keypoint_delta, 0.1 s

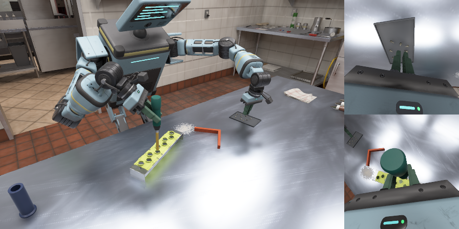R -52 363 623, 71 70 -4, -6 0 -100, 29. L 408 551 991, -10 98 17, -90 -2 -43, 7. Base. Camera 601, 0 49 87, 100 0 0

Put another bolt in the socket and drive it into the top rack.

R500501500498500472501500529 L503516502500500502507499507 B500500500
